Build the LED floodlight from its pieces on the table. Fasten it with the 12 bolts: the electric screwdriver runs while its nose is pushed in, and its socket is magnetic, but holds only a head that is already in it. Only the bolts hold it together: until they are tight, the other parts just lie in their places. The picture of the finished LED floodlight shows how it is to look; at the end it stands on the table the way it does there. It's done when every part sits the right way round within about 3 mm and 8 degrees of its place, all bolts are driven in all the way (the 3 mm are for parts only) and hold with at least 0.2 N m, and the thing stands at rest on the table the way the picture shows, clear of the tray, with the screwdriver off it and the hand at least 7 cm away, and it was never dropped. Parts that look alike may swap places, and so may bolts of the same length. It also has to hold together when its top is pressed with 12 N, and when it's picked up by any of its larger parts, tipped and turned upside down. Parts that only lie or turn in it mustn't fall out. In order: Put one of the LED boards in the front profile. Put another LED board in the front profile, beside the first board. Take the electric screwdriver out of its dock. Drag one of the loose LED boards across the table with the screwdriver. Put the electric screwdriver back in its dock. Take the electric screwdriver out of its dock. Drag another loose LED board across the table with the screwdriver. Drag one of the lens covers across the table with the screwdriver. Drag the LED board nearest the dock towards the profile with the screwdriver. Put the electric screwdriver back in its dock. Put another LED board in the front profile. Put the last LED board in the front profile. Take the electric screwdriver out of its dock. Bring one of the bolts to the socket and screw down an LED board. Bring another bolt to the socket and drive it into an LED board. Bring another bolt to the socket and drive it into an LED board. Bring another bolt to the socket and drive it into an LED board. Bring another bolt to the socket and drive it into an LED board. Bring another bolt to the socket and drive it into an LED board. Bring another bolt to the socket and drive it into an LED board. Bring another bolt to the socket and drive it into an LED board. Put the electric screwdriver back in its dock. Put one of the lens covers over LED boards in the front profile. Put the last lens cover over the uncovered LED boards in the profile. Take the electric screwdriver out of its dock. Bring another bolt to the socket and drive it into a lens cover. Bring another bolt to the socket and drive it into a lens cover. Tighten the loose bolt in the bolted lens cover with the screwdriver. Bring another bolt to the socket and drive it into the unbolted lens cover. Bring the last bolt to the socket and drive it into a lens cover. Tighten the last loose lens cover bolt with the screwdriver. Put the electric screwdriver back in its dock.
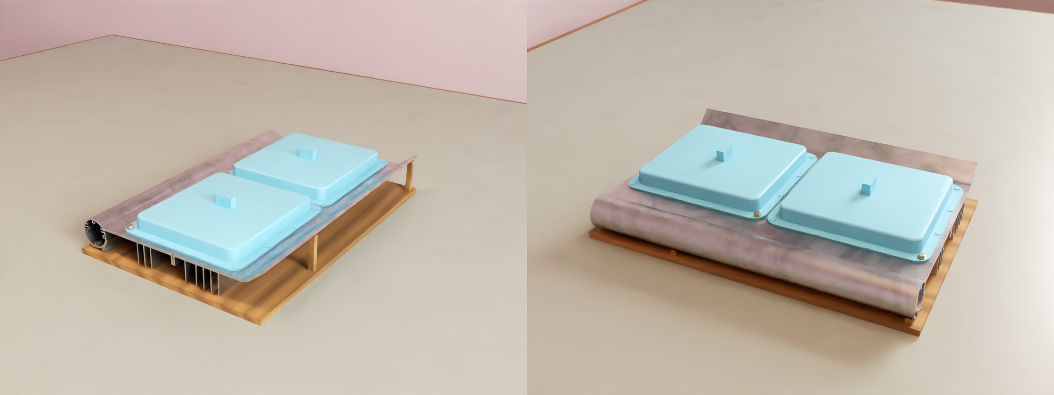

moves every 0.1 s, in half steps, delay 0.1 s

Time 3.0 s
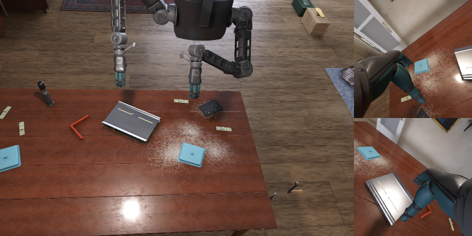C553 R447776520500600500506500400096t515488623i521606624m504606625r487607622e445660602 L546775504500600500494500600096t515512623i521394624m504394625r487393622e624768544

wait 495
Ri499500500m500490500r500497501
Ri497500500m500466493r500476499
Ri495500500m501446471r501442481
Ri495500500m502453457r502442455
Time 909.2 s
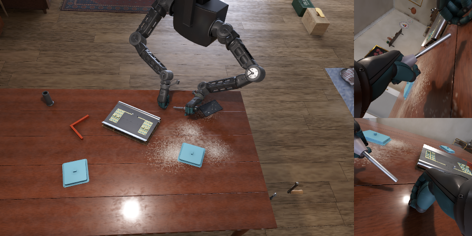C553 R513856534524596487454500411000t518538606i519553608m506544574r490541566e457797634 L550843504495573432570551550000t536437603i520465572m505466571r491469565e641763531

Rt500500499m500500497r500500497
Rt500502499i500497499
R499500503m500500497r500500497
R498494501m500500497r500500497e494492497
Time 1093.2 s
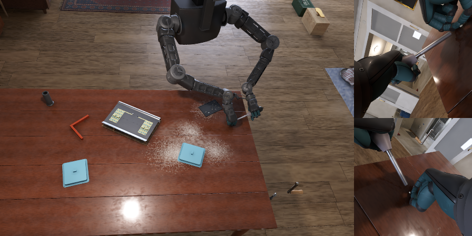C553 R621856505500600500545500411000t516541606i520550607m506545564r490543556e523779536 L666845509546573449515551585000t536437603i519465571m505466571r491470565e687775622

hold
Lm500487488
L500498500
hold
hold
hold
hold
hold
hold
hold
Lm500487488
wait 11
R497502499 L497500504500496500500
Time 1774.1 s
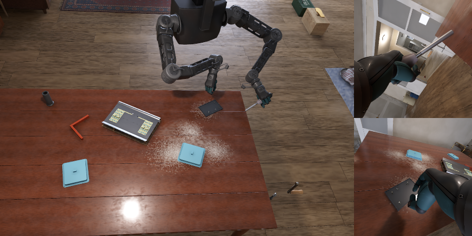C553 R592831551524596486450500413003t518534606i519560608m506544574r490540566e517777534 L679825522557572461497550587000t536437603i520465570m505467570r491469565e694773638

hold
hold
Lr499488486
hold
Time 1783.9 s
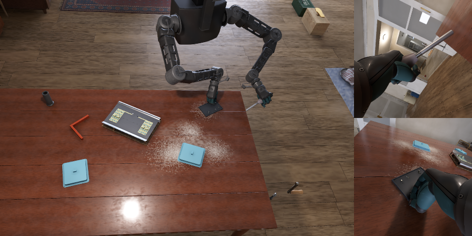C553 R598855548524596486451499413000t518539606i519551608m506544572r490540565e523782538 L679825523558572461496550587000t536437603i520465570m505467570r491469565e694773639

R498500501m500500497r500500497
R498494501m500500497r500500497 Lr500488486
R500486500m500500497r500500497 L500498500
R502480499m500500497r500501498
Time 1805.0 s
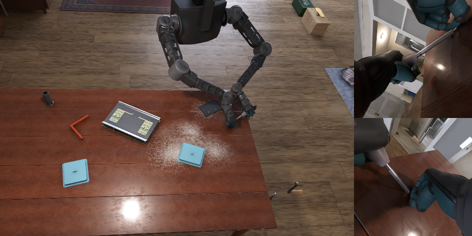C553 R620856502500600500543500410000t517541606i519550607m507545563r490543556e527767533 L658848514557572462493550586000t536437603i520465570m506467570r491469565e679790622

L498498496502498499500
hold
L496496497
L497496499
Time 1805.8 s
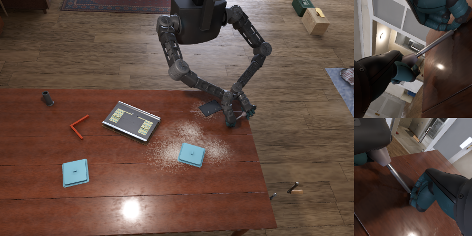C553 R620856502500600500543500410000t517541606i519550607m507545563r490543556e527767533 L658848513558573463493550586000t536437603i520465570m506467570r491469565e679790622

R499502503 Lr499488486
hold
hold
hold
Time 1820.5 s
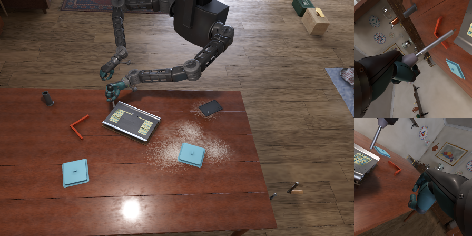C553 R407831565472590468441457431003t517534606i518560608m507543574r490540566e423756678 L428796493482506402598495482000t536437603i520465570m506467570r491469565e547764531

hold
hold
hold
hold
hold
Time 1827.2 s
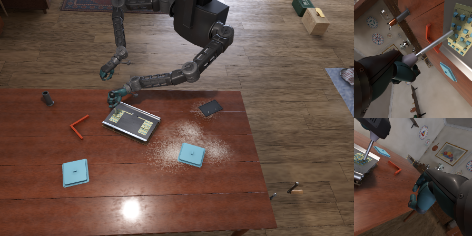C553 R407831565472590468441457431003t517534606i518560608m507543574r490540566e423756678 L429811492483506402598494482000t536437603i520465570m505467570r491469565e546772535

L499502498
L497502499
L498502501
Li501491486
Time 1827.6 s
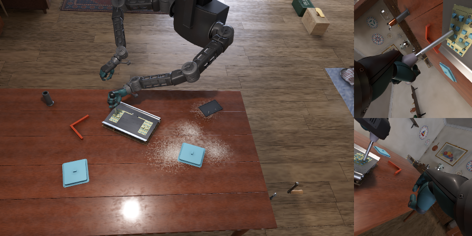C553 R407831565472591468441457431003t517534606i518560608m507543574r490540566e423756678 L429811492483506402598494482000t536437603i520465570m505467570r491469565e545772536

L500502500
Lr498488486
L500502500
L500504500
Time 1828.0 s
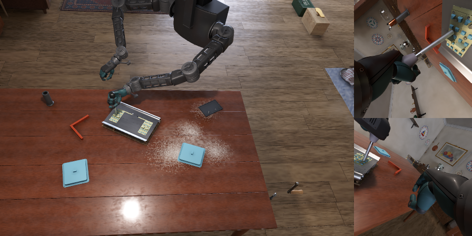C553 R407831565472590468441457431003t517534606i518560608m507543574r490540566e423756678 L429812492483506402598494482000t536437603i520465570m505467570r491469565e546772536

hold
L500498500
Lr499488486
hold
hold
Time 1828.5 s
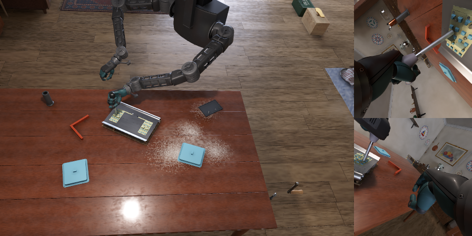C553 R407831565472591468441457431003t517534606i518560608m507543574r490540566e423756678 L429812492483506402598494482000t536437603i520465570m505467570r491469564e546772536

hold
Lr500488486
hold
hold
Li502491487
hold
hold
hold
hold
Lm500485492
hold
hold
Li501491487
hold
Lr499488486
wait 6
Lr498488487
hold
hold
Lm499486491
L500500500
Lr499488486
hold
hold
hold
hold
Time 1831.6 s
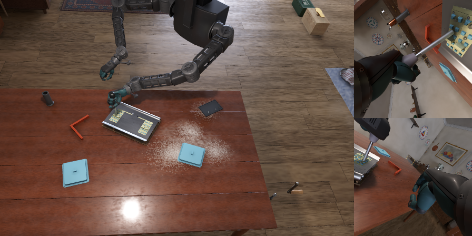C553 R407831565472590468441457431003t517534606i518560608m507543574r490540566e423756678 L429812492483506402598494482000t536437603i520465570m505467570r491469565e546772536

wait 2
Lr500488486
hold
Lm500486491
hold
Li501491486
hold
L503502501
L504504503
L502504504
L500504504
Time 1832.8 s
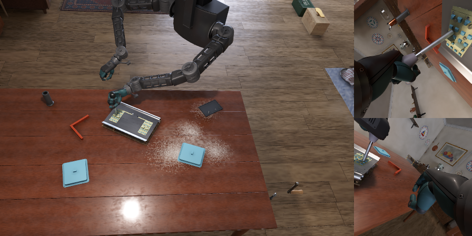C553 R407830565472590468441457431003t517534606i518560608m507543574r490540566e423756678 L429812492483506402598495483000t536437603i520465570m505467570r491469564e546772536

L496502505
hold
L494502501
L495502498m500485492r499488487
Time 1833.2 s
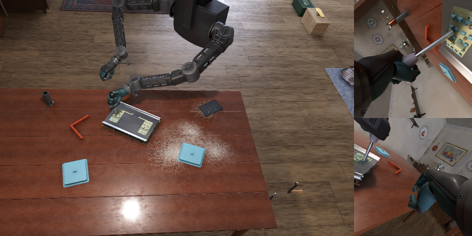C553 R407831565472590468441457431003t517534606i518560608m507543574r490540566e423756678 L429812492483506402598494482000t536437603i520465570m505467570r491469564e545772536

L498502496
L503502496i501491487
L505500497r499488486
L505500497
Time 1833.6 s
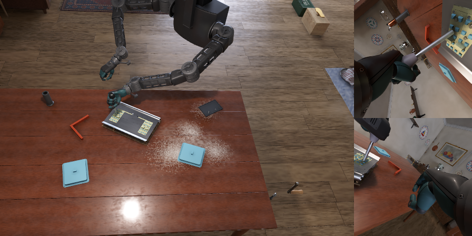C553 R407831565472590468441457431003t517534606i518560608m507543574r490540566e423756678 L429812492482507402598494482000t536437603i520465570m505467570r491469565e546772536

L503502501
L499502503
L499504503
L501506502
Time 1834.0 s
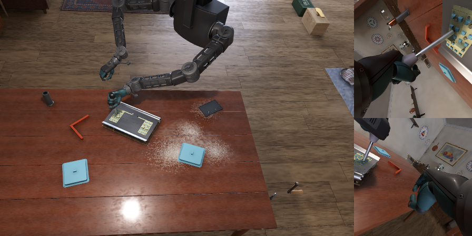C553 R407831565472590468441457431003t517534606i518560608m507543574r490540566e423756678 L429812492483507402598494482000t536437603i519465570m506467570r491469565e546773536

L502506504
L504508503
L503508501
L503510501
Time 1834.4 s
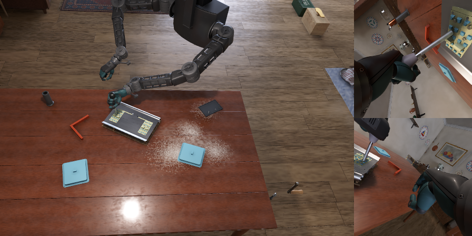C553 R407830565472590468441457431003t517534606i518560608m507543574r490540566e423756678 L429812492483507402598494482000t536437603i520465570m506467570r491469565e546773536

hold
hold
hold
hold
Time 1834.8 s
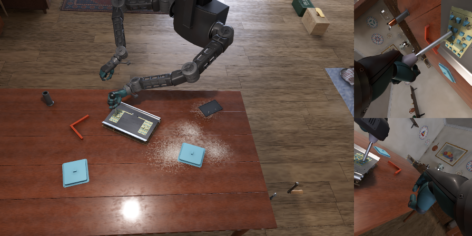C553 R407831565472590468441457431003t517534606i518560608m507543574r490540566e423756678 L429813492483507402598495482000t536437603i519465570m505467570r491469565e546773536

Lm500486491
hold
L504508503
hold
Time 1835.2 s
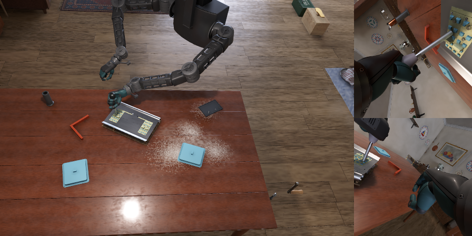C553 R407831565472590468441457431003t517534606i518560608m507543574r490540566e423756678 L429813492483507402598495482000t536437603i520465570m506467570r491469565e546773536

hold
hold
hold
hold
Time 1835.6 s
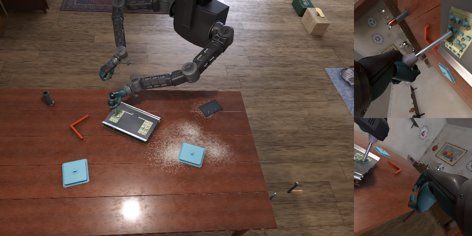C553 R407830565472590468441457431003t517534606i518560608m507543574r490540566e423756678 L429813492483507402598495482000t536437603i520465570m506467570r491469565e546773536

L501508502
hold
Li502491487
hold
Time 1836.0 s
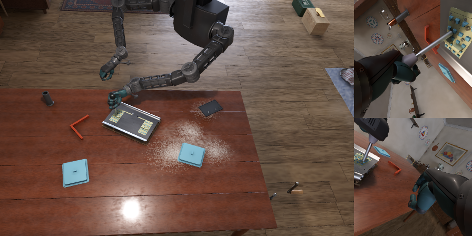C553 R407830565472590468441457431003t517534606i518560608m507543574r490540566e423756678 L429813492483507402598495482000t536437603i520465570m506467570r491469565e546773536

hold
hold
L501508502
Li501491487
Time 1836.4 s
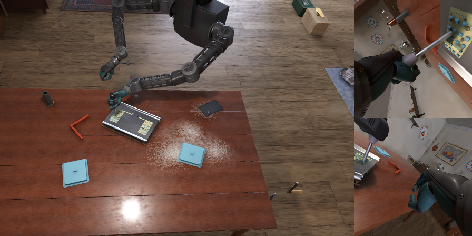C553 R407831565472590468441457431003t517534606i518560608m507543574r490540566e423756678 L429813492483507402598495482000t536437603i520465570m506467570r491469565e546773536

hold
hold
L504508503
hold
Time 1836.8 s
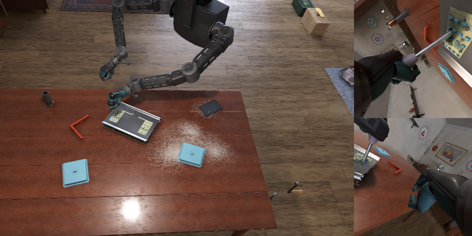C553 R407830565472590468441457431003t517534606i518560608m507543574r490540566e423756678 L429813492483507402598495482000t536437603i520465570m506467570r491469565e546773536

hold
L501508502
hold
hold
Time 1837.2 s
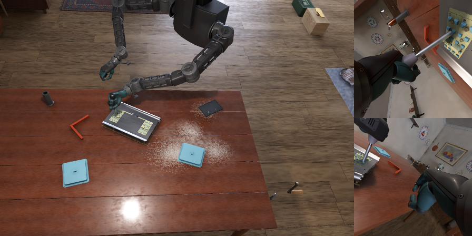C553 R407831565472590468441457431003t517534606i518560608m507543574r490540566e423756678 L429814491483507402598495483000t536437603i520465570m506467570r491470564e546773536

Lm500485492
hold
hold
hold
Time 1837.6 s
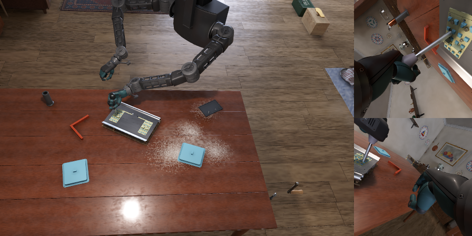C553 R407830565472590468441457431003t517534606i518560608m507543574r490540566e423756678 L429814491483507402598495482000t536437603i520465570m506467570r491469564e546773536

hold
hold
hold
hold
hold
hold
Lm499485492r499488487
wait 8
Lm500485491
hold
hold
hold
hold
hold
hold
hold
Lm501485491
hold
hold
hold
hold
hold
Lm499485491
hold
L502504504
L502494504
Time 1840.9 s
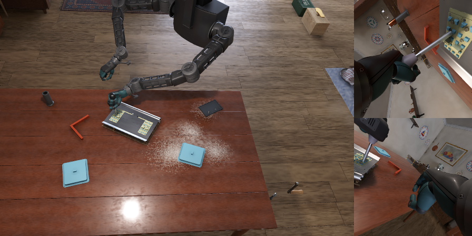C553 R407830565472590468441457431003t517534606i518560608m507543574r490540566e423756678 L429814492483507402598495482000t536437603i520465570m505467570r491469565e546773536

L502484504
L501474502
L500456500i501491487
L501446497
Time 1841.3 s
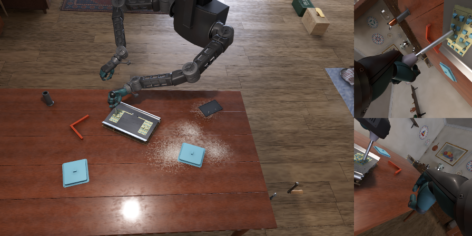C553 R407831565472591468441457431003t517534606i518560608m507543574r490540566e423756678 L430808492483506402598494482000t536437603i520464570m505467570r491469565e547771534

L501442497e509468479
L500448500
L500460500
L499478498
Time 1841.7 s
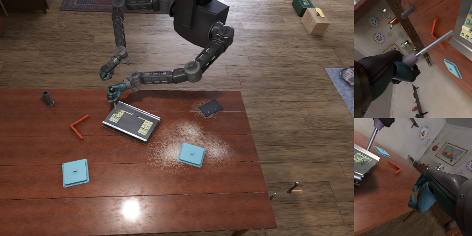C553 R407831565472590468441457431003t517534606i518560608m507543574r490540566e423756678 L430798492483506402598494482000t536437603i520464570m505467570r491469565e549766531

hold
Lm500486491
hold
hold
L500500500
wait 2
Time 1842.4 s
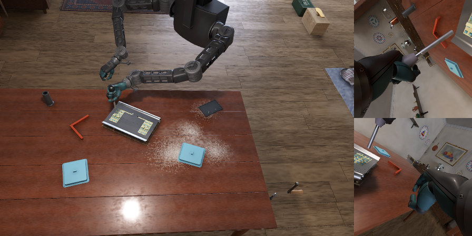C553 R407831565472590468441457431003t517534606i518560608m507543574r490540566e423756678 L430797492483506402598494482000t536437603i520464570m506467570r491469565e549766530

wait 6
R500486500 L502482499500496500500
R500472500 L504460498500488500500i501491486
R497474499 L516444491502482499500
L534444486503480501500e509470484
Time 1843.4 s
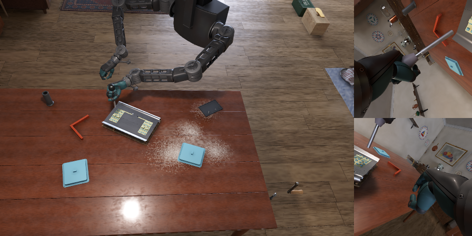C553 R407827565472590468441457431003t517534606i518560608m507543574r490540566e423754679 L431792492488505401599494488000t536437603i520465570m506467570r491469565e548763530

L562460471501480502500
L584484461500482500500
L594498456502484499500
L597500457502486499500e573496458
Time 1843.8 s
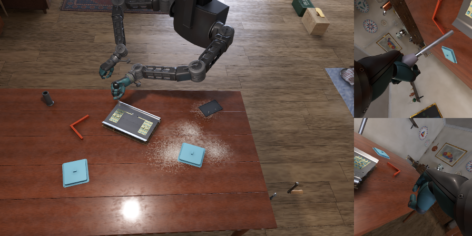C553 R407826565472590468441457431003t517534606i518560608m507543574r490540566e423754679 L443785486500506400600494500000t536437603i520465570m506467570r491469565e555760525

L594498456500486500500
L592500452500486500500
R500498500 L592500452501486502500m499486491e569494476
L592498452501484502500
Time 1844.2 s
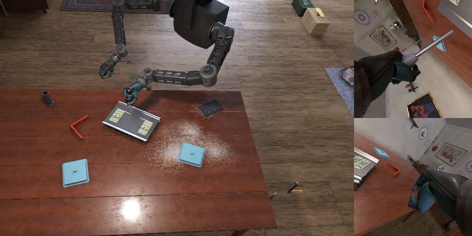C553 R407826565472591468441457431003t517534606i518560608m507543574r490540566e423755679 L464785477510506401599494510000t536437603i520465570m506467570r491469565e571760517

L593496454500484500500
L592500455502486499500
L592500455502486499500e568490486
L591502458500486500500
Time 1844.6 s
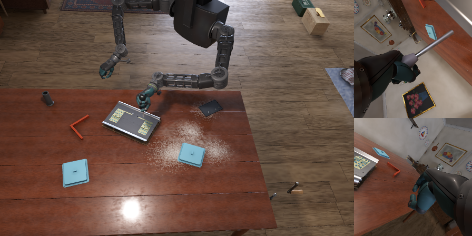C553 R407826565472591468441457431003t517534606i518560608m507543574r490540566e423754679 L484785467520506402598494520000t536437603i520465570m505467570r491469565e586759513

L591500458500484500500
L593500457501484502500i501491486m500486491
L592502455501486502500e564488501
L592500455502486499500
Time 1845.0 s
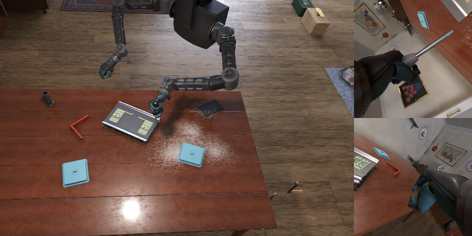C553 R407826565472590468441457431003t517534606i518560608m507543574r490540566e423755679 L507786457532506405595495532000t536437603i520465570m505467570r491469565e604757512

L592498455502486499500
L594500456501486502500
L594498456501486502500
L594498456500486500500e555486513
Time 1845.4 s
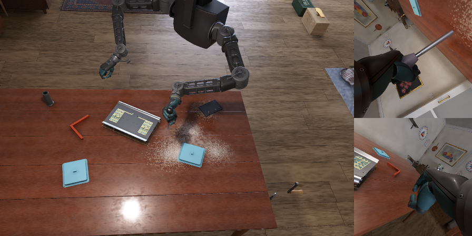C553 R407826565472591468441457431003t517534606i518560608m507543574r490540566e423754679 L528786447541506409591495541000t536437603i520465570m505467570r491469565e618756514

L594496458500484500500
L594496458501484502500
L594500458503486501500
L595498458502486499500
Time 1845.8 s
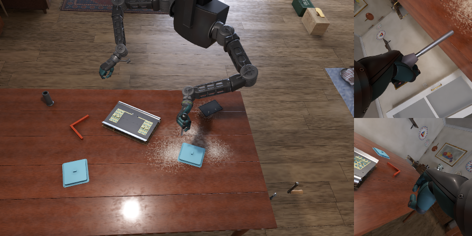C553 R407826565472590468441457431003t517534606i518560608m507543574r490540566e423754679 L548786439551506414586495551000t536437603i520465570m505467570r491469565e629753517

L594496456500486500500
L592498455501486502500
L592500455501486502500r500488486
L594500456500486500500
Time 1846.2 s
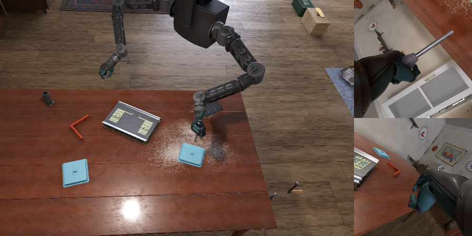C553 R407826565472590468441457431003t517534606i518560608m507543574r490540566e423754679 L569785429560506420580494559000t536437603i520465570m505467570r491469565e638752521

L595500458500486500500
L594502460501486502500r499488486
L594500460501486502500
L594498460501486502500
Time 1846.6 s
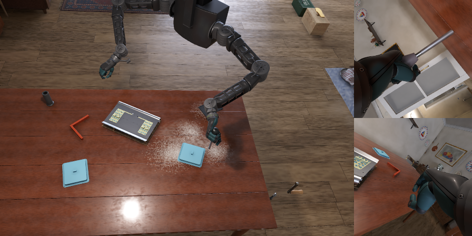C553 R407826565472590468441457431003t517534606i518560608m507543574r490540566e423754679 L587786422567505426574495567000t536437603i520465570m505467570r491469565e642751524

L594498460503486501500
L595498458502486499500
L596496455500486500500i502491487
L594494456501486502500
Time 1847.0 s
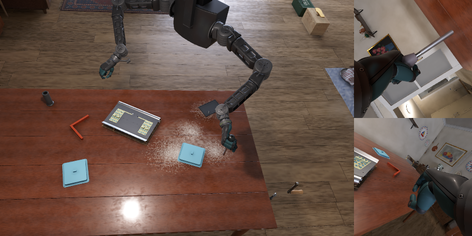C553 R407826565472590468441457431003t517534606i518560608m507543574r490540566e423754679 L608786413574506433567494574000t536437603i520465570m505467570r491469565e646750526

L595496458501486502500
L595502458501486502500
L595502458501486502500e489498492
L591500458501486502500
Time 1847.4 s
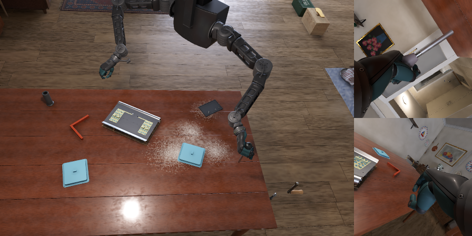C553 R407826565472590468441457431003t517534606i518560608m507543574r490540566e423754679 L632786403582506443557494582000t536437603i520465570m505467570r491469565e645750526

L574498464500490500500
L555500475500494500500i501491486r498488486
L529498487501496502500
hold
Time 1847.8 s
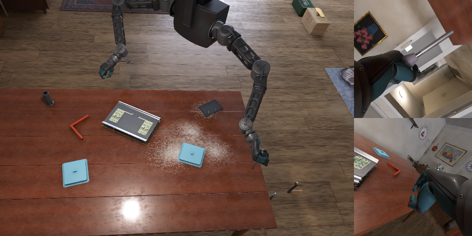C553 R407826565472591468441457431003t517534606i518560608m507543574r490540566e423753679 L647786397586505449551494586000t536437603i520465570m505467570r491469565e642751524

hold
hold
Lr499488486
Lm500485491
hold
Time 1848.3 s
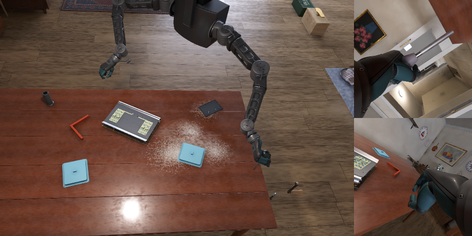C553 R407826565472590468441457431003t517534606i518560608m507543574r490540566e423753679 L647786396586506450551494586000t536437603i520465570m505467570r491469565e642751524

B500500498
B501501492
B502502485
B503503479
B504504472
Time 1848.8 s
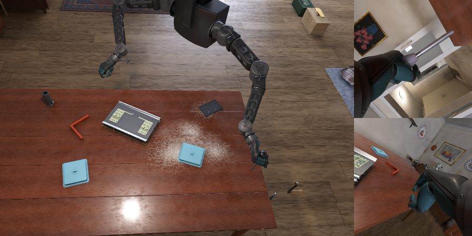C553 R405826569471590469439457433003t517534606i518560608m507543574r490540566e425753683 L640786393585506447553494584000t536437603i520465570m506467570r491469565e637751520

B505506466
B506507460
B507508454
B507509448
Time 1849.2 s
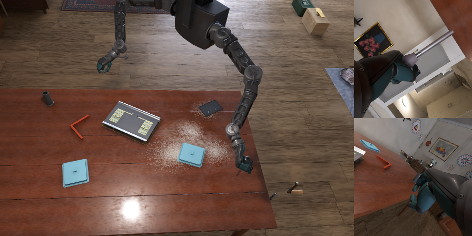C553 R399826580468590472434457439003t517534606i518560608m507543574r490540566e429753691 L617786384579506440561494579000t536437603i520465570m506467570r491469565e628751511

B508510443
B508512439
B508514434
B509516430
